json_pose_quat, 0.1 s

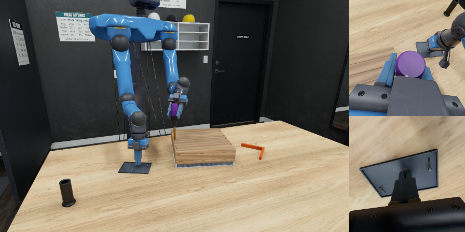R 510 -432 787, 10 -14 -98, 81 59 -1, 2. L 565 -232 1002, 33 -70 -63, -91 -42 0, 41. Base. Camera 1286 -963 1317, -67 68 -30, 72 70 -1
{"right": {"position": [0.510, -0.432, 0.787], "rotation": [0.076, 0.453, 0.887, -0.042], "gripper": 0.002}, "left": {"position": [0.565, -0.232, 1.002], "rotation": [0.230, 0.761, -0.487, 0.361], "gripper": 0.041}, "base": [0.000, 0.000, 0.000]}

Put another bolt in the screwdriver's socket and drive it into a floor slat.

{"right": {"position": [0.510, -0.432, 0.808], "rotation": [0.075, 0.453, 0.887, -0.042], "gripper": 0.003}, "left": {"position": [0.565, -0.232, 0.998], "gripper": 0.031}}
